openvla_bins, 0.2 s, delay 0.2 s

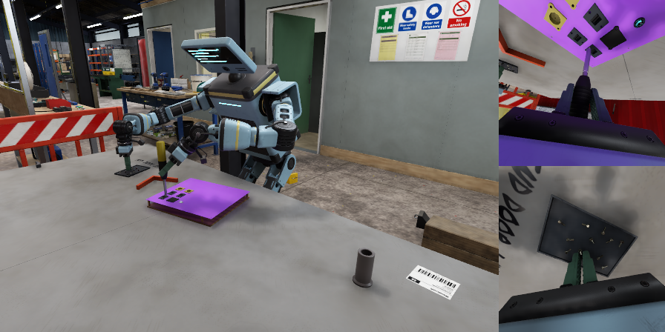R -618 7 1544, 0 95 32, 19 31 -93, 6. L -325 19 1145, -70 68 21, 3 32 -95, 30. Base. Camera 523, 0 -95 -32

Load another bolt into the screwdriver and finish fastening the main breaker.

128 128 128 128 128 128 18 128 129 128 128 128 128 1 128 128 128
